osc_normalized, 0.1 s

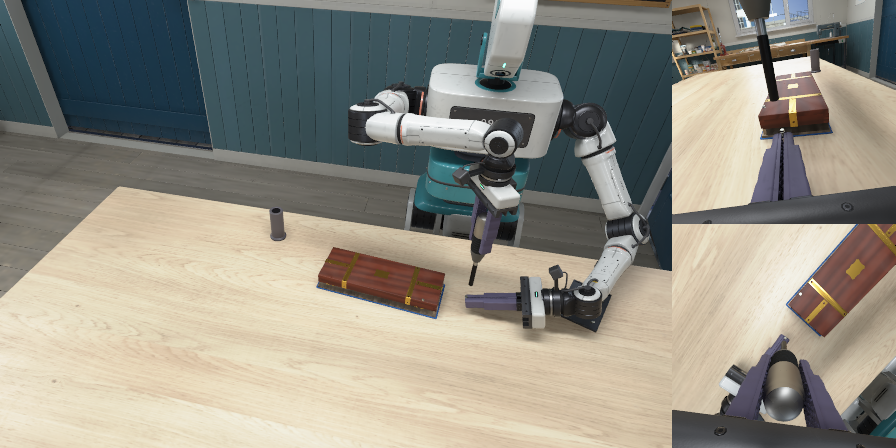R 450 1 230, -1 2 -100, -89 -45 0, 37. L 448 12 37, -2 -97 -24, -100 2 -1, 2. Base. Camera 1331 -130 938, -76 -17 -62, -22 97 0

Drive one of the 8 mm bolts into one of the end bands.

[0.000, 0.000, 0.000, 0.000, 0.000, 0.000, 1.00, 0.000, 0.000, 0.012, 0.000, 0.000, 0.000, 1.00, 0.000, 0.000, 0.000]
